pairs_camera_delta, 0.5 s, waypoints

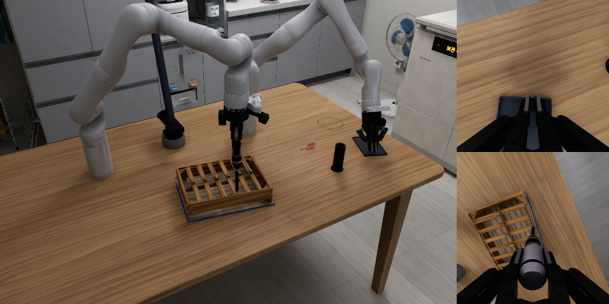R 26 -19 1296, 2 84 55, -3 55 -84, 31. L 588 -24 1698, 8 99 9, -99 9 -12, 8. Camera 955, -1 -84 -55

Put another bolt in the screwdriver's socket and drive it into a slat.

R: position x=-1 y=+1 z=+2 grip=-10 | L: position x=+0 y=+8 z=+5 rotation rx=+0.0 ry=+0.0 rz=+0.0 grip=+1
